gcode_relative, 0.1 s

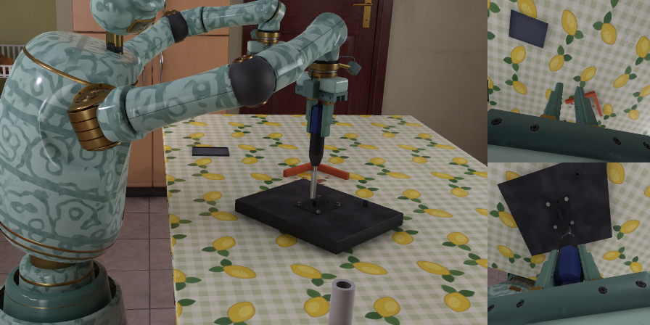R 597 -139 234, 0 0 -100, 57 -82 0, 31. L 570 379 232, 0 0 -100, 100 4 0, 20. Base. Camera 211 -1537 617, 15 94 -31, 99 -14 4

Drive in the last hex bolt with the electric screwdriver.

T1 G91 G1 X1.8 Y-2.7 Z-3.2 A0.0 B0.0 C0.0 S21.3
